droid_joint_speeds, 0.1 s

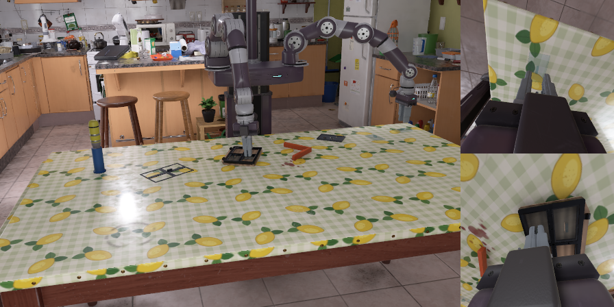R joints -3 53 31 73 7 17 21, 515 -153 37, 11 4 -99, -41 -91 -9, 5. L joints 63 66 22 49 0 44 31, 292 653 57, 0 0 -100, 100 8 0, 24. Torso joints 752. Base. Camera 2105 -515 602, -93 17 -33, 19 98 -3

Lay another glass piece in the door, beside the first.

[0.00, 0.03, -0.02, 0.00, -0.14, 0.03, 0.12, 1.00, 0.00, 0.00, 0.00, 0.00, 0.00, 0.00, -0.01, 0.75, 0.000, 0.000, 0.000, 0.00]
